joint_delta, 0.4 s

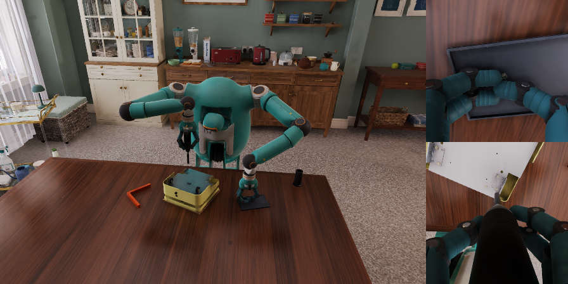R joints 79 56 -55 138 -85 100 3, 279 -134 234, -1 -2 -100, 8 -100 2, 21, tips 0 -19 146, 12 22 146, -12 17 146. L joints 73 53 -88 101 75 -66 -16, 417 183 9, 0 0 -100, -12 99 0, 0, tips 0 5 129, 12 -4 130, -12 -4 130. Torso joints 485. Base. Camera 1551 108 922, -89 -8 -46, -9 100 1

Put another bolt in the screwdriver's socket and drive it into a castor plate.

R501500500499501501500485t500530484i500471485m500480491 L516516511522518481502500t500498499i500502499m500501500 B500500500
